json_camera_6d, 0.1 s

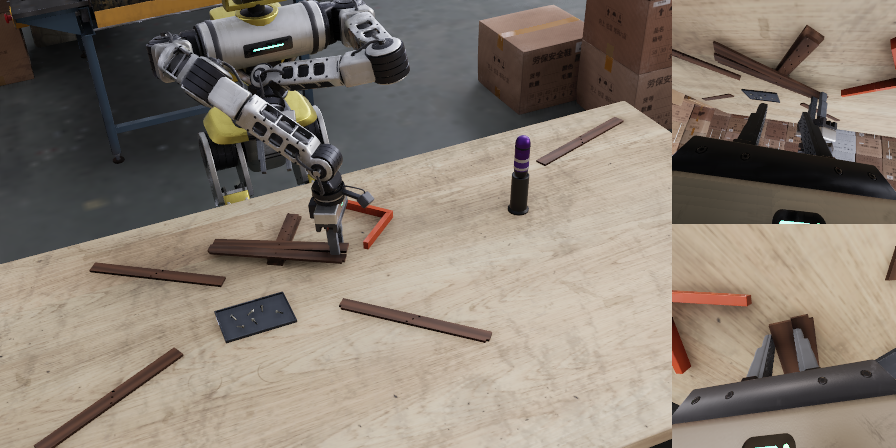R 1 43 1816, 12 80 59, -20 60 -78, 28. L -134 -128 1874, 12 97 -20, 99 -11 3, 46. Base. Camera 1139, -7 -81 -59
{"right": {"position": [0.001, 0.043, 1.816], "rotation": [0.972, 0.026, -0.232, -0.201, 0.597, -0.777], "gripper": 0.028}, "left": {"position": [-0.134, -0.128, 1.874], "rotation": [-0.010, 0.203, 0.979, 0.993, -0.113, 0.034], "gripper": 0.046}, "base": [0.000, 0.000, 0.000]}

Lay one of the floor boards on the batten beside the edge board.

{"right": {"position": [0.001, 0.043, 1.817], "rotation": [0.973, 0.025, -0.231, -0.200, 0.596, -0.777], "gripper": 0.015}, "left": {"position": [-0.134, -0.128, 1.874], "rotation": [-0.010, 0.203, 0.979, 0.993, -0.113, 0.034], "gripper": 0.046}, "base": [0.000, 0.000, 0.000]}
